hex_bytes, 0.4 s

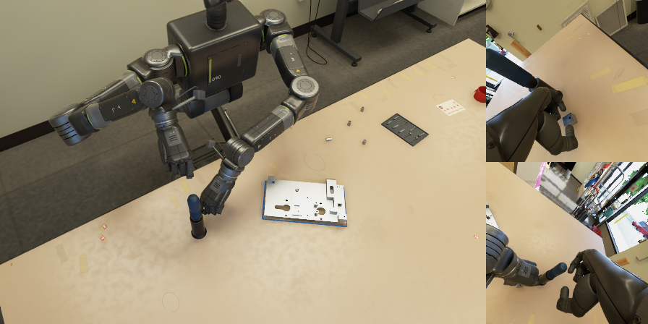R -158 821 657, 0 100 0, 39 -1 -92, 16, tips 17 25 106, 17 69 108, 6 43 74, -10 40 66, -21 39 60. L -96 1040 679, 0 100 0, 68 0 73, 17, tips 17 -24 107, 17 -69 108, 6 -43 74, -10 -40 66, -22 -39 60. Base. Camera 1057, 0 77 64, 100 0 0

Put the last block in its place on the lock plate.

800800800800800800D518008008008008008008008008008008008008008008007FD808812800800800D1F800800800800800800800800800800800800800800800800800800
